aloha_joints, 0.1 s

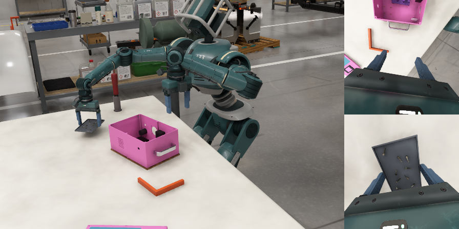R joints 94 23 -114 51 -72 75 -19, 614 -222 57, 0 1 -100, 70 -71 -1, 96. L joints 99 64 -73 101 -80 114 -46, 422 339 269, 0 0 -100, -100 -8 0, 77. Torso joints 306. Base. Camera 1170 1598 833, -46 -81 -38, -86 51 -5
[1.728, 1.117, -1.266, 1.768, -1.402, 1.989, -0.798, 0.70, 1.647, 0.395, -1.991, 0.899, -1.261, 1.311, -0.331, 0.87, 0.306, 0.000, 0.000, 0.000]

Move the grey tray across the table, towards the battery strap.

[1.727, 1.120, -1.266, 1.772, -1.402, 1.988, -0.798, 0.70, 1.655, 0.398, -1.990, 0.907, -1.262, 1.315, -0.326, 0.78, 0.307, 0.000, 0.000, 0.000]
